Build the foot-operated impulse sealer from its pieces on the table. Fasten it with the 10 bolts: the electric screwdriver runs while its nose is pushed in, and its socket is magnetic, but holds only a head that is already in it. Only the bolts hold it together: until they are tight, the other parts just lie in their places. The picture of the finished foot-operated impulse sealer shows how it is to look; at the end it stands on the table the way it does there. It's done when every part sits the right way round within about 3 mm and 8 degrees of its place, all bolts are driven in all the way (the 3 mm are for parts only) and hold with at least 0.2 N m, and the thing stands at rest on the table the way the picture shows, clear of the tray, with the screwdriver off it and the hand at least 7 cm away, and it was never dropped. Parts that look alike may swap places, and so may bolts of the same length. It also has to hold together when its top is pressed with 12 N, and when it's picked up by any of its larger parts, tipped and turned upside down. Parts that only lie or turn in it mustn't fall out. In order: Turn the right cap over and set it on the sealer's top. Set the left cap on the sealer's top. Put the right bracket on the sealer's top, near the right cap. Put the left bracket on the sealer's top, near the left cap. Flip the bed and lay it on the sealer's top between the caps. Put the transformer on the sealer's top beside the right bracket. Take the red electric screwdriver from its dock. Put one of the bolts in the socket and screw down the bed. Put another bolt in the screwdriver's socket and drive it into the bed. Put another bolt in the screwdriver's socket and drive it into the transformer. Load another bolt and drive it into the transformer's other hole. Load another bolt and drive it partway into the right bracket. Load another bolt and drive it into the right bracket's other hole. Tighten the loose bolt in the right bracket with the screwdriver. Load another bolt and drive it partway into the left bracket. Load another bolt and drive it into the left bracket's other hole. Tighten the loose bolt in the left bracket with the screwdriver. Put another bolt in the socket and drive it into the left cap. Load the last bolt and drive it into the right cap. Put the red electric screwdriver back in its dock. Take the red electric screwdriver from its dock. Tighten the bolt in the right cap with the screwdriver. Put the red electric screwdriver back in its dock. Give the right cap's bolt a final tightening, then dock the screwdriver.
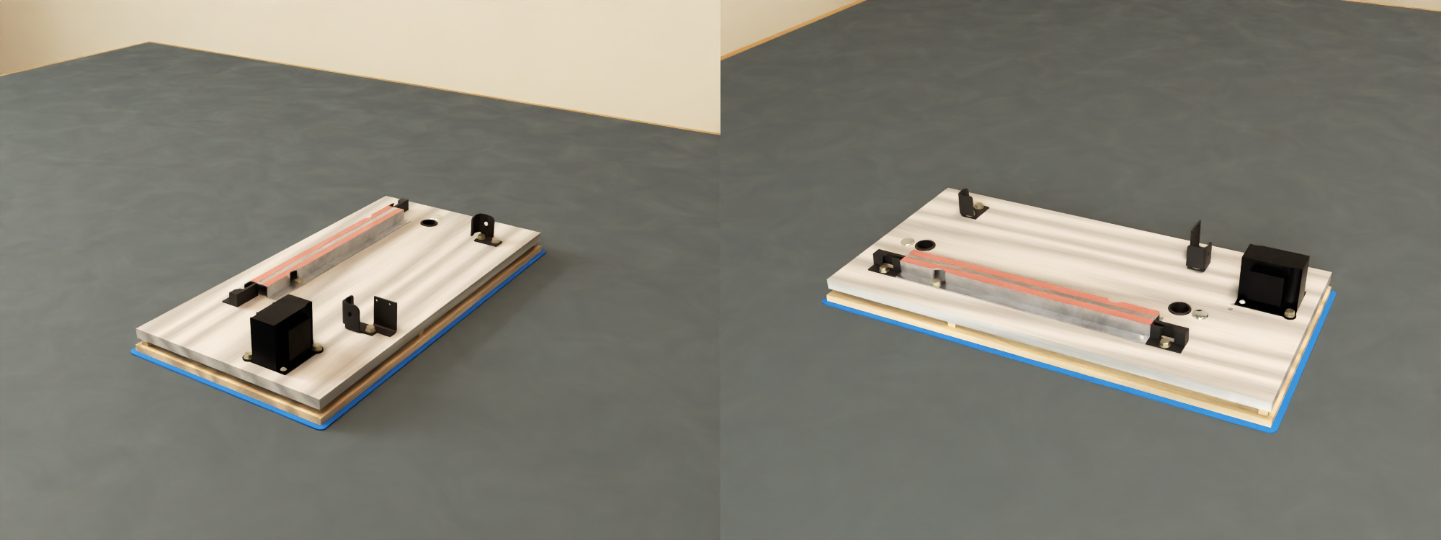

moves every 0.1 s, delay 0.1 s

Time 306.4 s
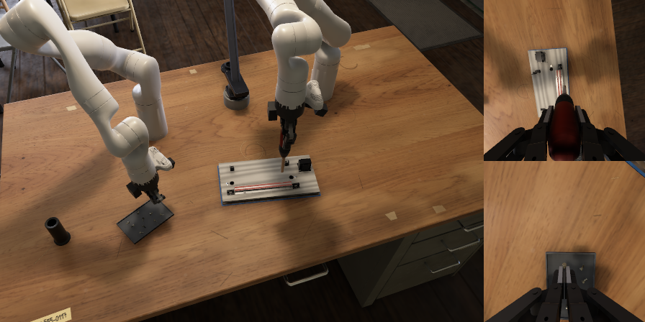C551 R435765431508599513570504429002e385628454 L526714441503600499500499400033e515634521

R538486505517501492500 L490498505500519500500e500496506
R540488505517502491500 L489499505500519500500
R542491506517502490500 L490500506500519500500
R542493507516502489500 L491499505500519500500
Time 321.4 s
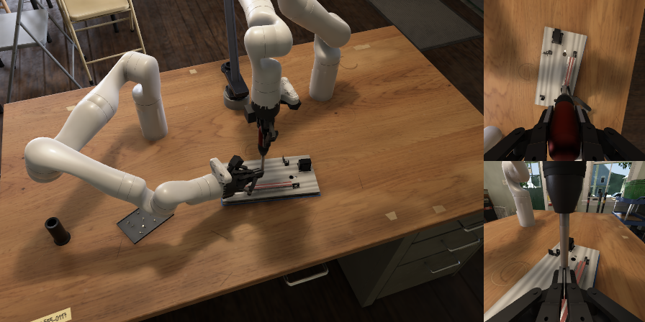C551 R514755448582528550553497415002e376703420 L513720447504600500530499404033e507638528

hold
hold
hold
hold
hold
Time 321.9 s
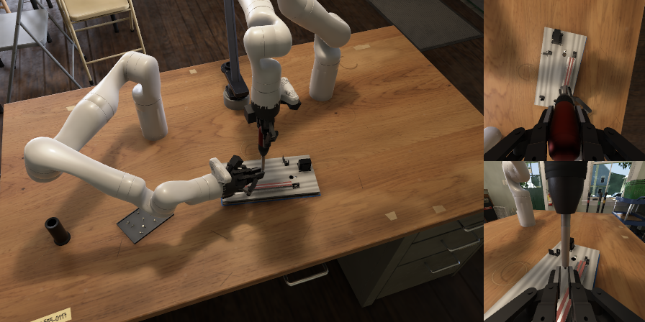C551 R513755448582528550553497415011e375703420 L513720447504600500530498404033e506638528

hold
R499500499 L500498500
R495501496 L499497500500501501500
R491501492 L499495499500502501500
R485501489501501501500 L497493498500505500500
R480501487502501502500 L495493497500509500500e500500499
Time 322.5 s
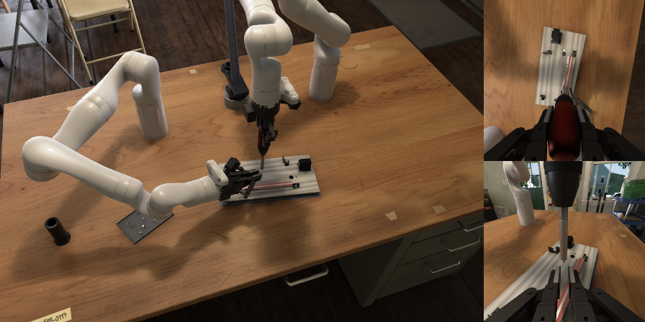C551 R511755446582528550553497415011e374703421 L513719447503600500527499404033e507638528

R478501486503502505500 L493496497499513500500
R479500487505503509500 L492500496500515500500
R481499489506504512500 L490503496500517500500
R482500492507505514500 L490506495500518500500
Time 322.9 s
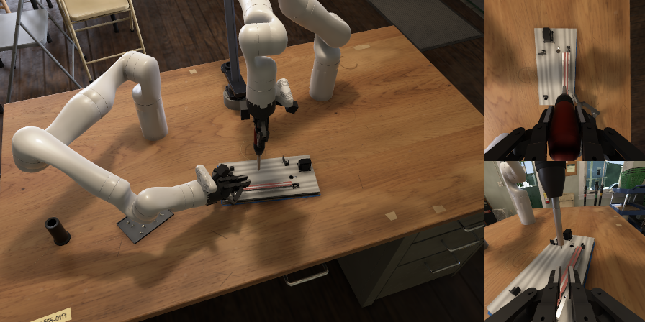C551 R501755440581533548549507413011e369697424 L509718446503600499508499400033e507638527

R483500494508506515500 L490509495500518500500
R483500495509507515500 L490509495499518500500
R483500495508508515500 L490509496499519500500
R483500495508508515500 L491510496500519500500
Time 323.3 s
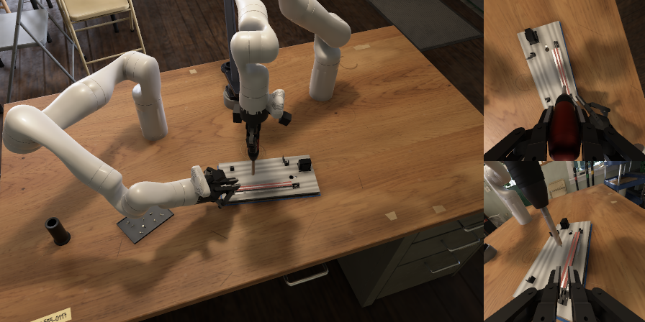C551 R494756438577544546536528411011e369682426 L504722445503600498480499402033e508639525

R483500494507508515500 L492510496500518500500e498505495
R483501495507508515500 L492510495500518501500
R483501496507509515500 L492510496499518501500
R483500496507510514503 L493510496499518500500
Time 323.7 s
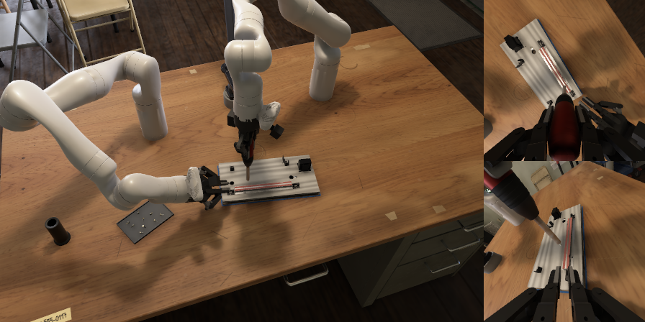C551 R486756435572556542517544412011e372667430 L500727443502600498454499411033e507640523

R484500496507510514500 L494510498500516500500
R484500496507510514500 L495508498500513500500
R483500497506510514495 L497506498500510500500
R482500496505511514500 L498504499500507500500
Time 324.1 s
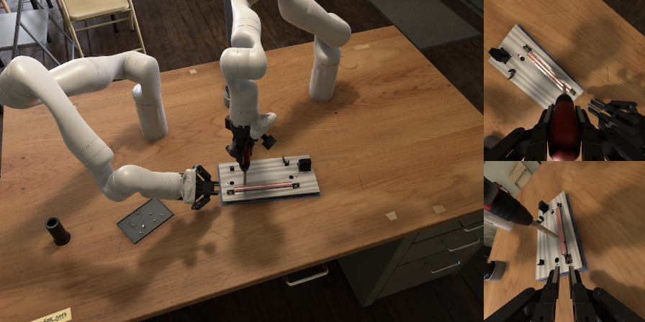C551 R478757434565566538493555417014e376654435 L498731443501600497435499424033e507641522

R483500496505512514500
R484500497505512514500 L500500500
R483501497505512513500
R483501497505512513500
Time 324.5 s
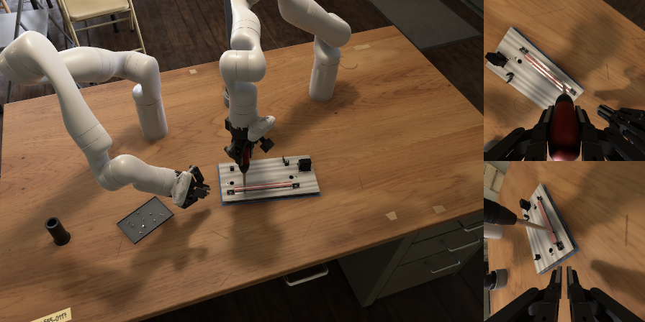C551 R471757433557575532468557425007e383642441 L497732443502600497432499427033e507641521

R483501497504513513500
R483501498504513513500
R483501498503514512500
R483501498503514512500
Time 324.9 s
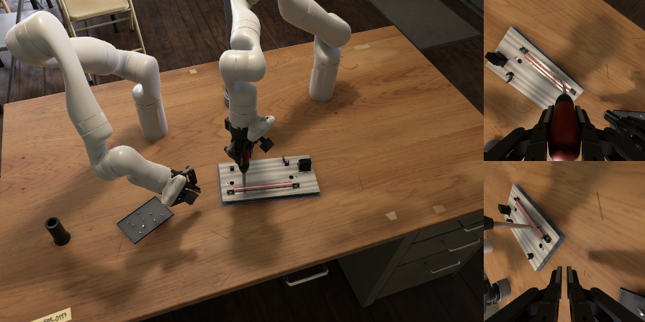C551 R463757432549583528443554438007e389633446 L497732443502600497432499427033e507641521

R483502497503514512500
R483503497502514512500
R482502497502514512500
R483502497502515511500
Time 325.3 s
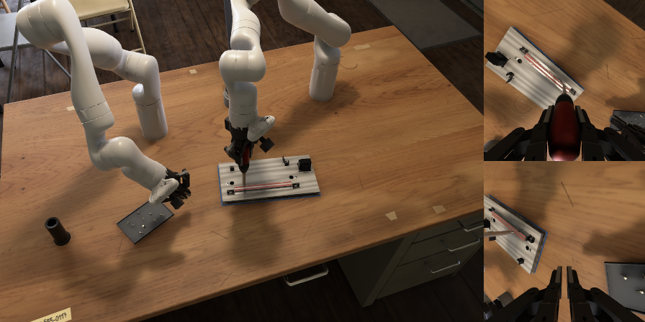C551 R455758431539589522423545454007e396625452 L497732443502600497432499427033e507641521

R482502497501515511500
R483503499501515511500
R484503498500516511500
R484504498500516510500
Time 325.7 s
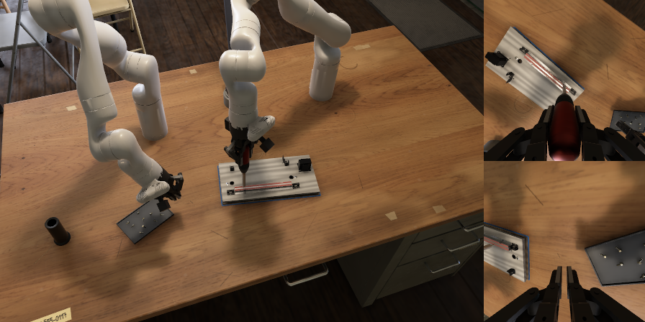C551 R448759430529594516409533475007e403620456 L497732443502600497432499427033e507641521

R484503498500516510500
R483504497499516510500
R484505498499516510500
R484506499499516509500
